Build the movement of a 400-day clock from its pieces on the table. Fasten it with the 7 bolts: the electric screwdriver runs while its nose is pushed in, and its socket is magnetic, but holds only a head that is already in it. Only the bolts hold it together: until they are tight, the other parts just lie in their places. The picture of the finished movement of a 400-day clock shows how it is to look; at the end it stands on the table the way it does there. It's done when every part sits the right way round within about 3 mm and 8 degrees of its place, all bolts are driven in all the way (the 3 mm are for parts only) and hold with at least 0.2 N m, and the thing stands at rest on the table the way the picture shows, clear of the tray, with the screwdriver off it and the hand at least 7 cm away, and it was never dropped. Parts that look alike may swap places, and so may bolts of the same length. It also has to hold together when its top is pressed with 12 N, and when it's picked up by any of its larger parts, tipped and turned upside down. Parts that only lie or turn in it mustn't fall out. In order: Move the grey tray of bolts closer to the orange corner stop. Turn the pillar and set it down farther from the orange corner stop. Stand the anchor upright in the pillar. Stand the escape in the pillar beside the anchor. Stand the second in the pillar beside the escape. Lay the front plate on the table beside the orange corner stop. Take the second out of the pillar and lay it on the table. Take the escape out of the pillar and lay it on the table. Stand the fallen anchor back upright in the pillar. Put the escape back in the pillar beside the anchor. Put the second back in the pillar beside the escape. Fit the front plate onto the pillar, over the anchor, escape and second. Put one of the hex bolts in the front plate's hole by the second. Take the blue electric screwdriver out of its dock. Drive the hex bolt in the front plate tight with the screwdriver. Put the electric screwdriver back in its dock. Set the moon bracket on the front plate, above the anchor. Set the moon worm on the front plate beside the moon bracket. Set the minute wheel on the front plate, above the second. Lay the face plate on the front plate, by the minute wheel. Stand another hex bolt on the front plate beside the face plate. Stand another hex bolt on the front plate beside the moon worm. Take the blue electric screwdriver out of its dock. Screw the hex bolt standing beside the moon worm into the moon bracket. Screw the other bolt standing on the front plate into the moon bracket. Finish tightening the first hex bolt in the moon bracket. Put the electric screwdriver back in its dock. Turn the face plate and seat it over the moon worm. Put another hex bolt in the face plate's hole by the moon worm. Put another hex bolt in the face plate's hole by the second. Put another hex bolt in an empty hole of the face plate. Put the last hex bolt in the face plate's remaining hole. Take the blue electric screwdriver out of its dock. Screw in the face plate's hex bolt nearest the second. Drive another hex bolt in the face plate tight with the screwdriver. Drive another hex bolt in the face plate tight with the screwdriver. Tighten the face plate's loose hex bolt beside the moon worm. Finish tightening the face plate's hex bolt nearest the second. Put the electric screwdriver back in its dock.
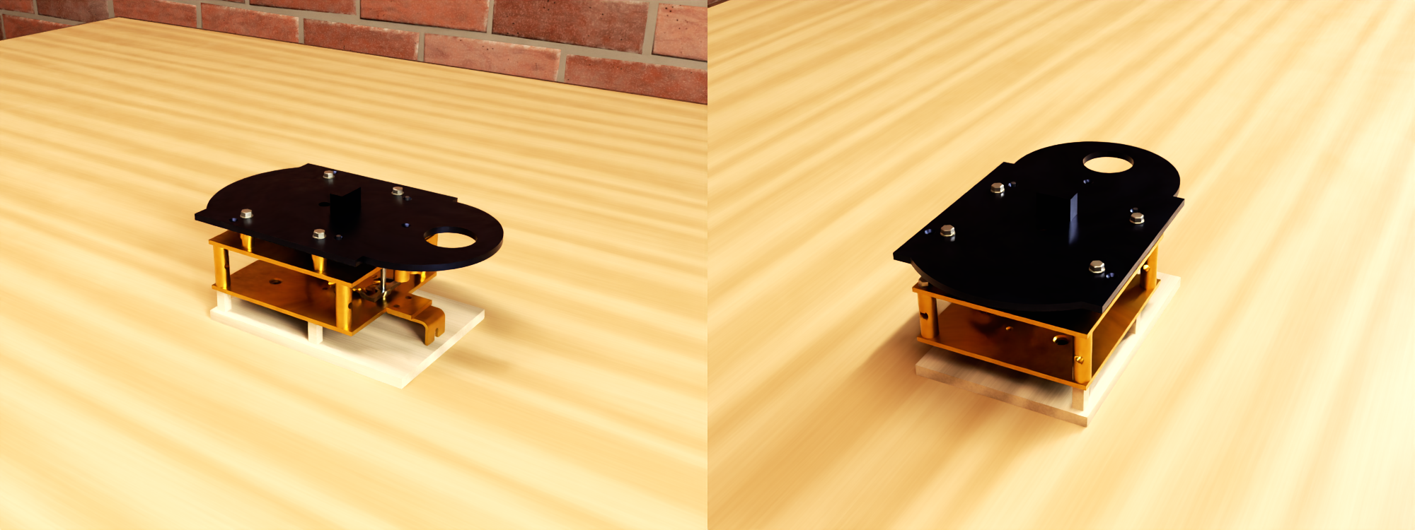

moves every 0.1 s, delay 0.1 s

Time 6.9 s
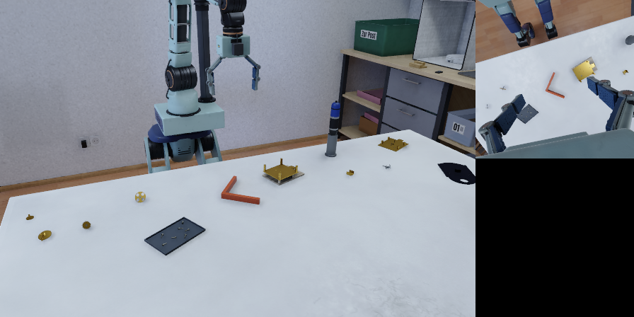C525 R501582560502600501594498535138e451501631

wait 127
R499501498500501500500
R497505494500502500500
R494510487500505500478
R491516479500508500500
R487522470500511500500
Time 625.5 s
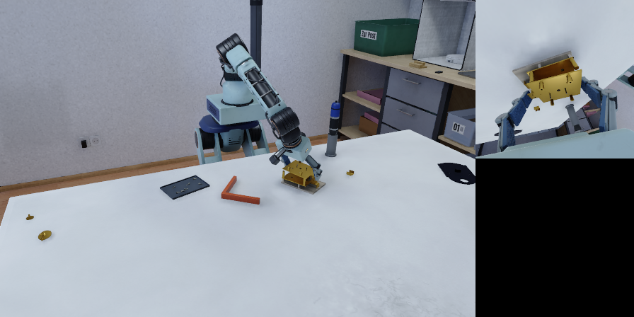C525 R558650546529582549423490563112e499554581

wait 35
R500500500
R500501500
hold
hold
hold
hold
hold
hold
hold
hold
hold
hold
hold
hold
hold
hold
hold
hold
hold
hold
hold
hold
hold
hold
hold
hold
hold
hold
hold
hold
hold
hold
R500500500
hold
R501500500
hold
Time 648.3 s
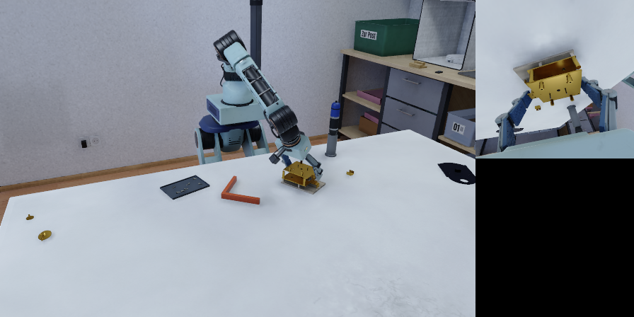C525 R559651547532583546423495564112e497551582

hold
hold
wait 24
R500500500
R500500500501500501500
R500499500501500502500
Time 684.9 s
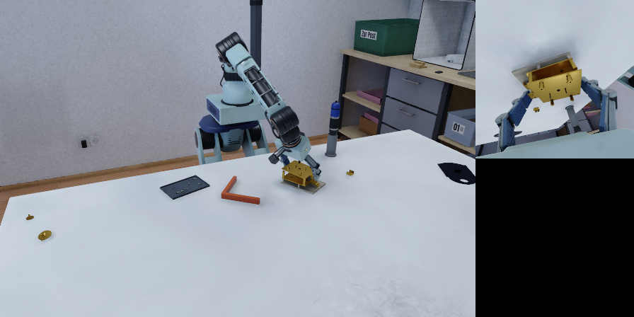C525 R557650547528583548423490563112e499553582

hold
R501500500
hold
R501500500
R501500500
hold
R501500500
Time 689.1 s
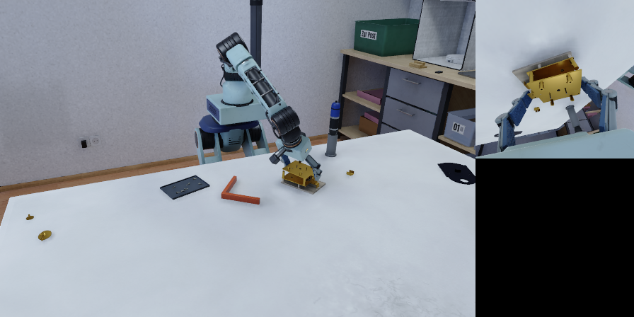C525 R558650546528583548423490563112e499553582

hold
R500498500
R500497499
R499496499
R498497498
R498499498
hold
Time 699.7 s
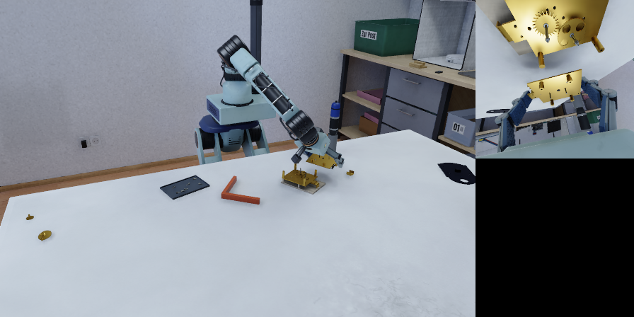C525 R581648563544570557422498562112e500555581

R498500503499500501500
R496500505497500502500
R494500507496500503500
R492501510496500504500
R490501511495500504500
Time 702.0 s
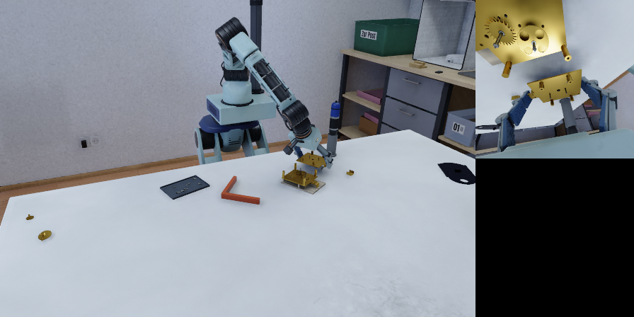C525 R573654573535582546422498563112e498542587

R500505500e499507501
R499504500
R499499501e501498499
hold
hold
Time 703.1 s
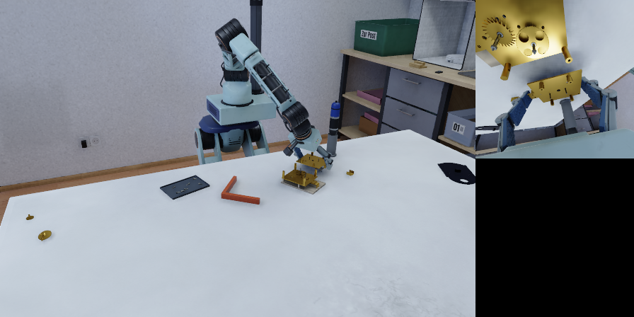C525 R574655573535582546422498563112e498543587

R502500499
R502500499
R502500498
R502500498
R502500498
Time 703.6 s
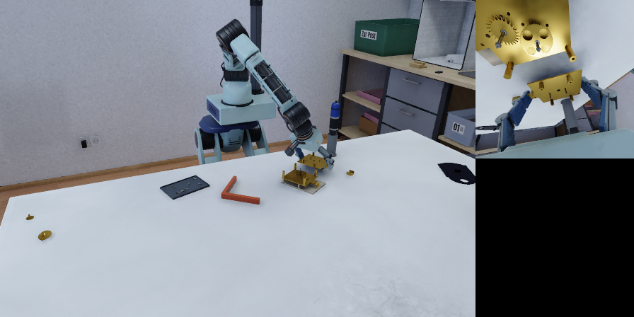C525 R575655572535582546422498563112e499543587

R503500498
R503501498
R503500498
R502500498
R502500498
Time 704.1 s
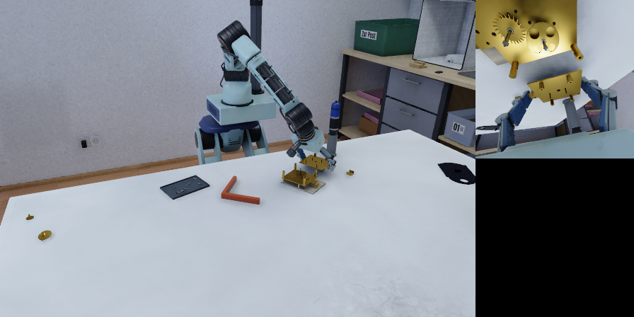C525 R576655571535582546422498563112e500544586

hold
R501499499
hold
R500499500
Re494504498
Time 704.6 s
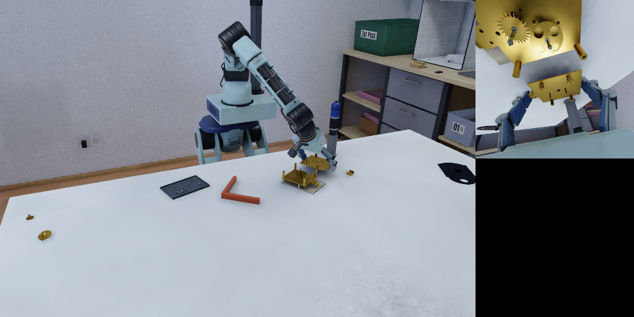C525 R577655570535582546422498563112e501545586

hold
R500498500
R500496500
R500495500
R501492501
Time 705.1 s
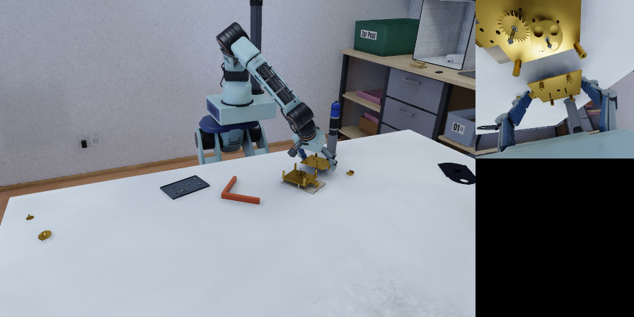C525 R577655570535582546422498563112e499545585

R502489503
R504487505
R506486507
R506485508
R506486507
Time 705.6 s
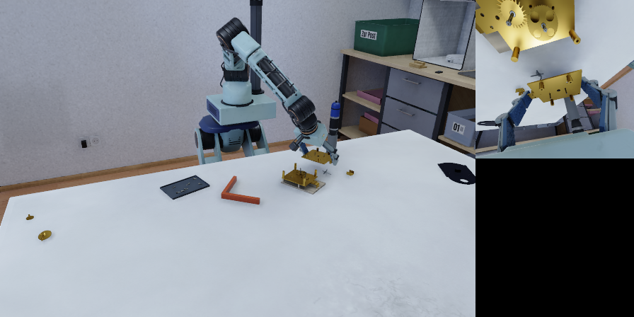C525 R579649572535582545422498563112e500541588

R504489506
R503493504
R502496502501500499500
hold
R500499500
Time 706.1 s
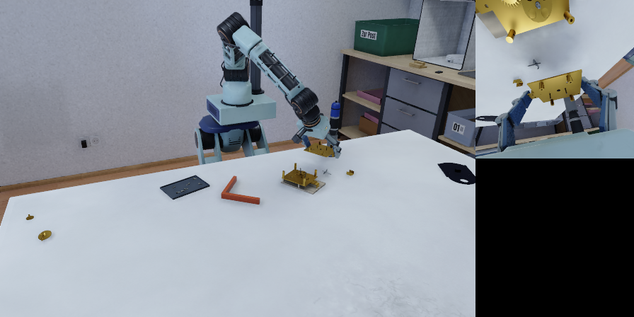C525 R581644575535582546422498563112e500538590

hold
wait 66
R497498498500501501500
R493495496499504502500
R486491492498508504500
R478488488498513507500
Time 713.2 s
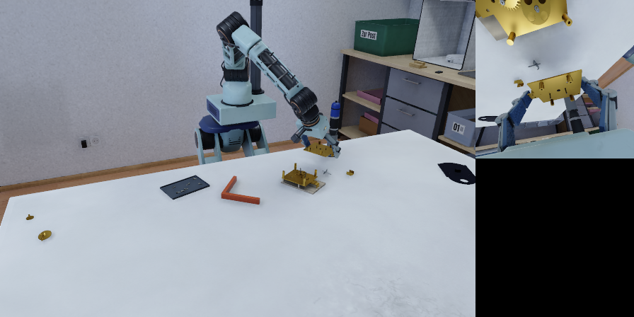C525 R579643574536582545424497565112e499537591

R469486483498518509500
R463485479497521509500
R460486477497524509500
R459489476497525509500
R459491476497526508500
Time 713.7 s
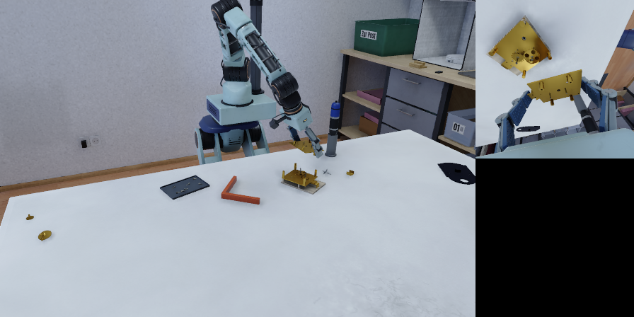C525 R565637566536589529448492585112e494523603

R459492476496527506500
R460494477495527504500
R459497476496526503500
R458499476496527502500
R456501476495528501500
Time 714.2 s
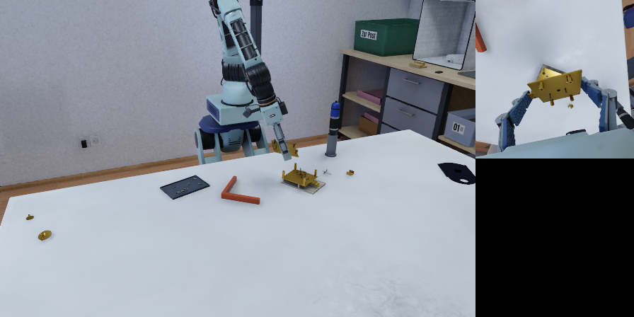C525 R541633553534594503503496600112e491514615

R458503478495527499500
R459505477495527498500
R458507476495527496500
R458508476494527495500
R459511476494526494500
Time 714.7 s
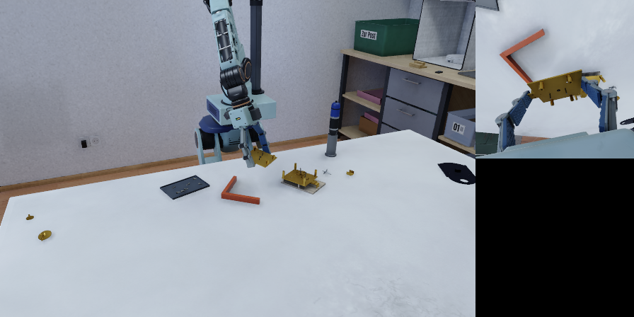C525 R518635540532592477553503585112e485512619

R460514477494525492500
R464515479495522492500
R468513482495519492500
R477510486496514494500
R485507492497509496500
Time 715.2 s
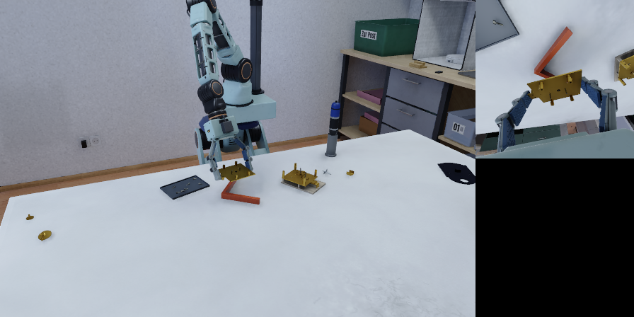C525 R498643528528584455585500553112e469519617

R493504496
R498501499499501499500
hold
hold
hold
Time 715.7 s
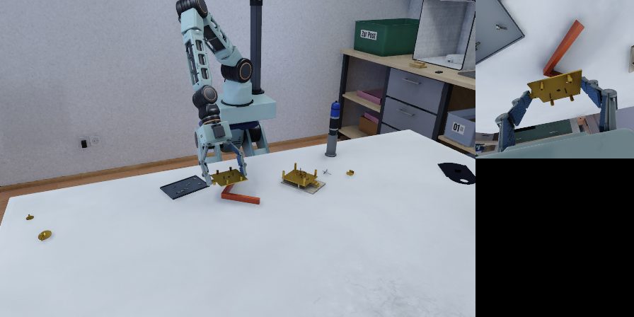C525 R494645526528582450589498546112e462523617

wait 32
R500501500
R500505500
R500511500
R500517500
R500520500
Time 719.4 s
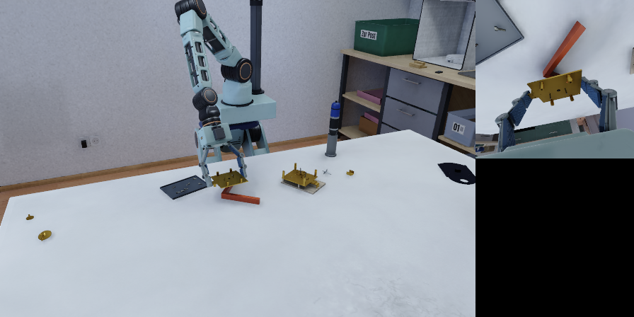C525 R494648526528582450589498546112e461524615

R500519500500499500500
R500515501
R500509501
R500503500
hold
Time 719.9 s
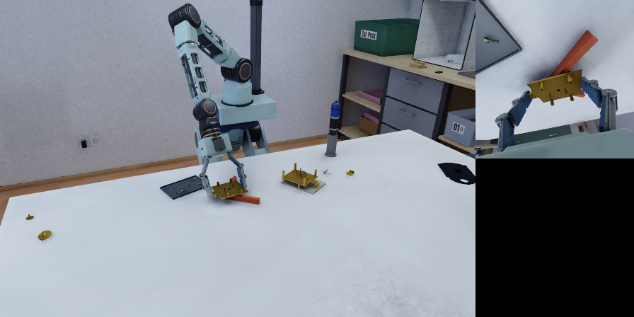C525 R494657526528582450588498547112e455532611

R500500501
hold
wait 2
R500501500
R500503500
R500505500
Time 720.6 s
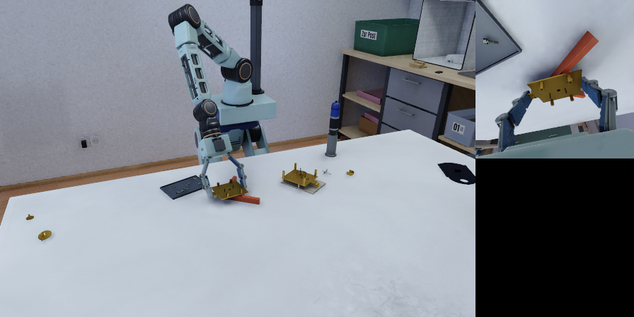C525 R494657526528582450588498547112e455532611

R500504500e501505501
R500499500e501499500
hold
hold
hold
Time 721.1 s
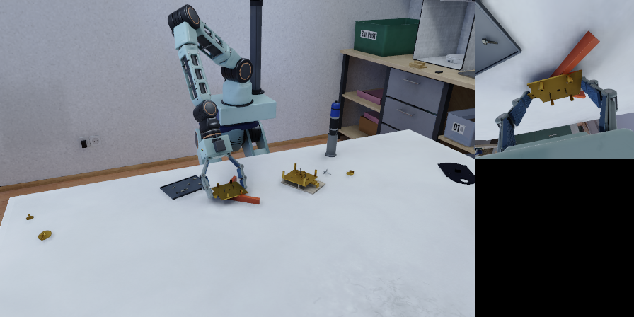C525 R494658526528582450588498547112e455532611

hold
R500500500500500500514
R500500500500500500505
hold
hold
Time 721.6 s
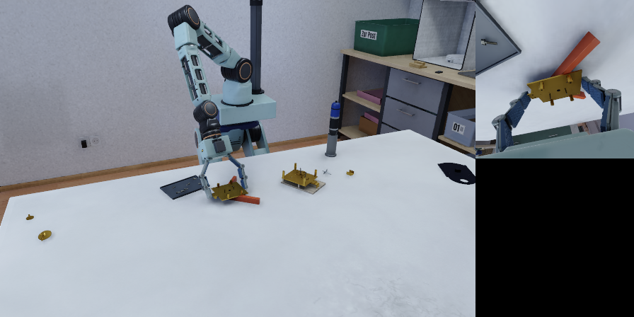C525 R494658526528582450588498547118e455533611

hold
hold
R500500500500500500509
hold
hold
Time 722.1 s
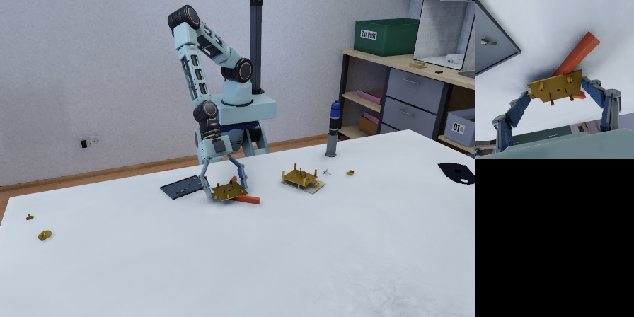C525 R494658526528582450588498547123e455533611

hold
hold
R499499501
R499497502
R498493505
R497489507
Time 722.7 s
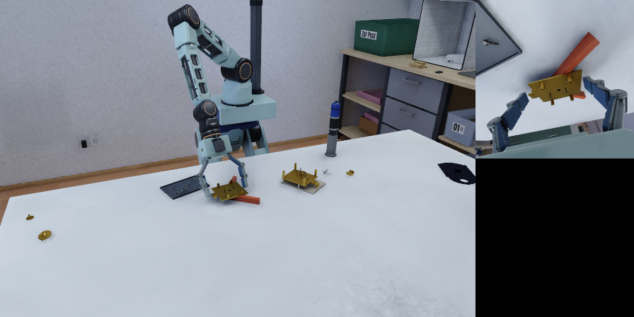C525 R494658526528582450588498547126e455532611

R496486508
R496486508
R496489507
R497492505
R499496503
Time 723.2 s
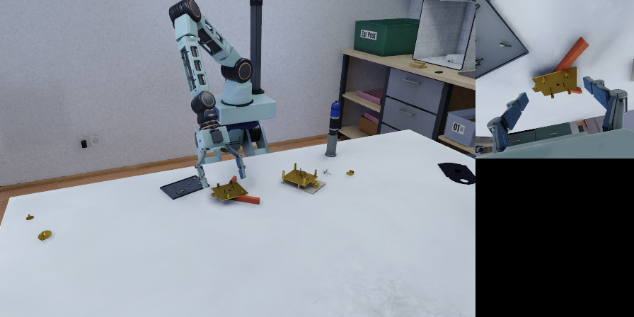C525 R492651530528582450588498547126e455526617

hold
hold
hold
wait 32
R500497500
R500491500e500491500
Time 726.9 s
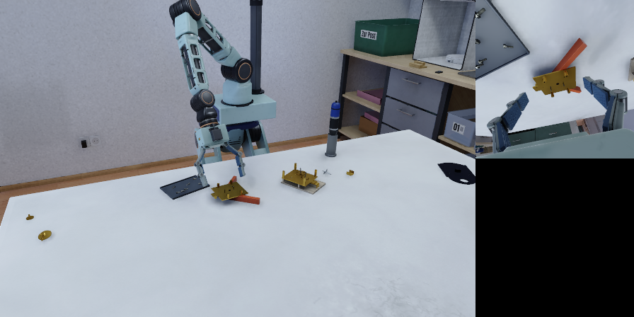C525 R492650531528582450588498547126e456525618

R500484500e500484499
R500482500e499481499
R500484500e499484499
R500492500
hold
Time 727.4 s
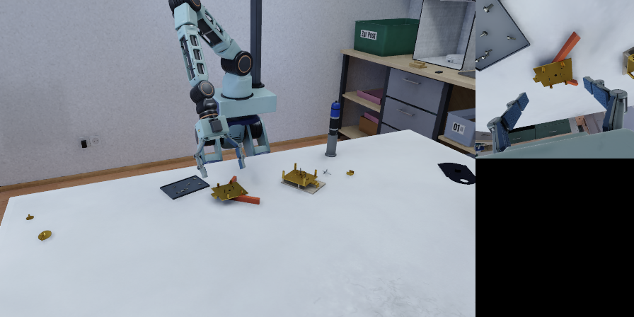C525 R492642531528582450588498547126e456518618

hold
hold
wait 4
R502499500
R507498500501499499500
R516496500502499498460
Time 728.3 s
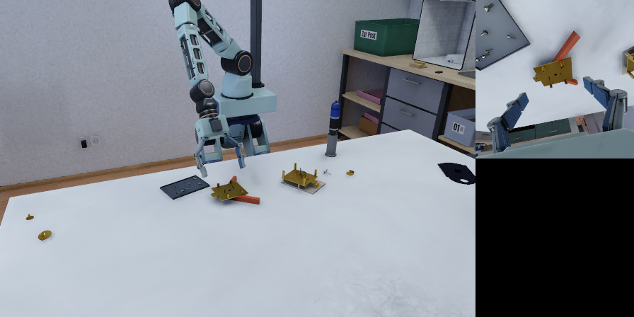C525 R492642531528582450588498547126e456517618

R525494501504498496460
R535493503506497495460
R542493504507497495460
R545493506509497495460
R546495509510497496460
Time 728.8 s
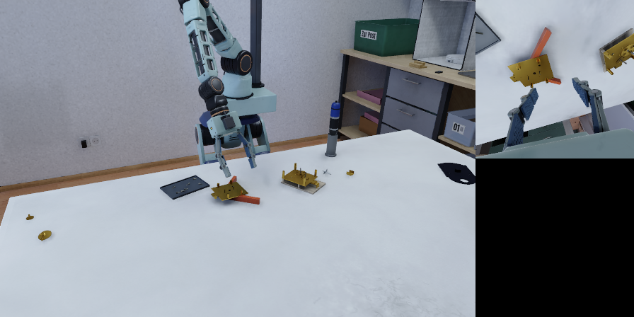C525 R507639532536584459586487549077e466514615

R546496512511498497460
R546497515512498499466
R545498518513498501500
R544501520513499504500
R542503522513501507500
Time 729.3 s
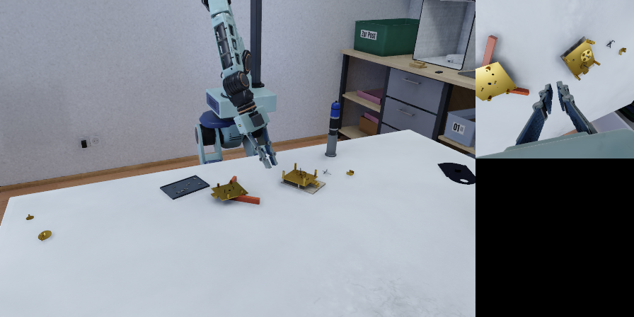C525 R532636539541589479583473549015e488510610

R543504524512503511500
R538506522510504514500
R534508519507505515500
R527508514504505514500
R517506508502504510500
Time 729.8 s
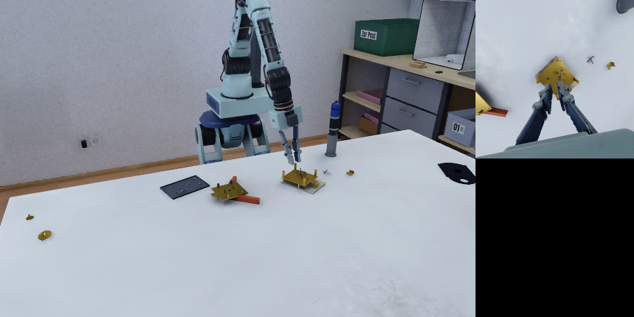C525 R554639551521598496590482539015e517509611

R509503504501503506500
hold
R501501501
hold
hold
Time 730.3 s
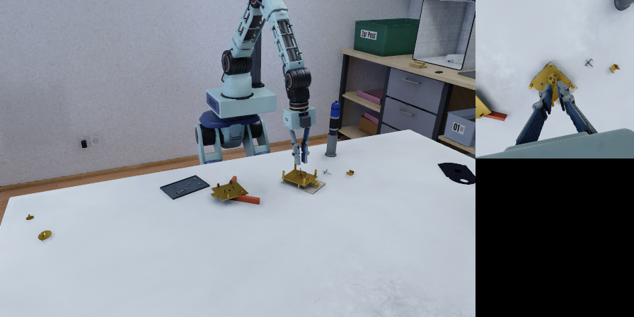C525 R559640553511599498593491535015e527511612

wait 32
R500501500
R501504500
R501509500
R502513499
R502515499501500500500
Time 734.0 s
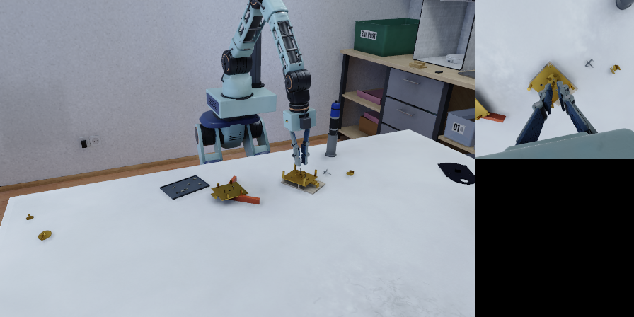C525 R559642553511599498593491535015e527512611

R502514500
R501510500
R501507500
R500504500
hold
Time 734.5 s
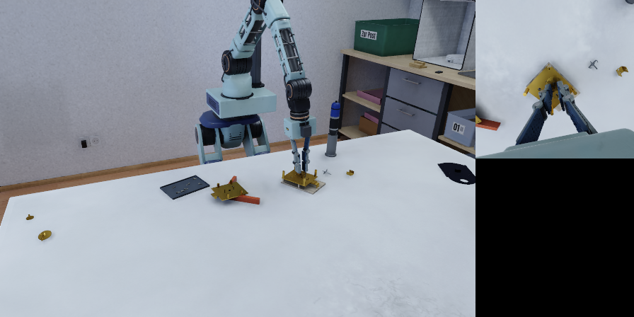C525 R560649553511599498593491535015e529516608

R500500500
hold
hold
R500500500500500500485
hold
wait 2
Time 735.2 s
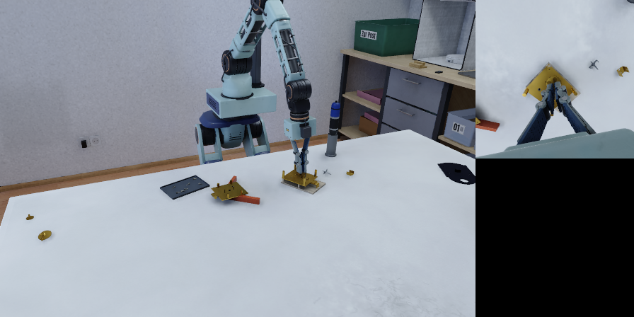C525 R560649553511599498593490535004e529516607

hold
hold
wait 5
R500499500
R500497500
R500495500
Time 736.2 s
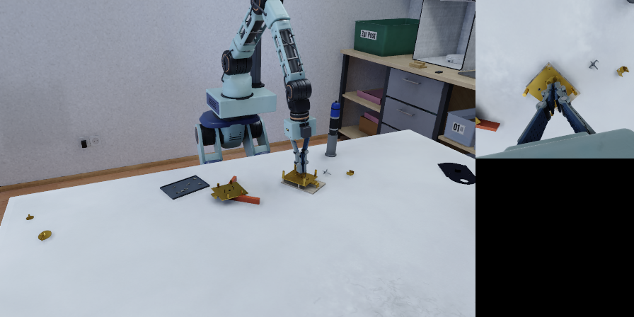C525 R560649553511599498593490535003e529516608

R500491500
R500486500
R500486500
R500489500
R500493500
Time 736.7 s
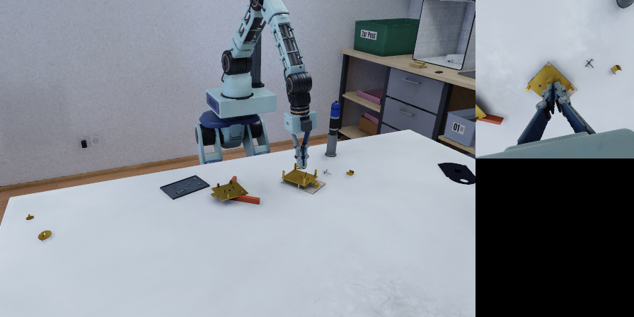C525 R560643553511599498593490535003e528513610

hold
hold
hold
hold
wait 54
R498498504
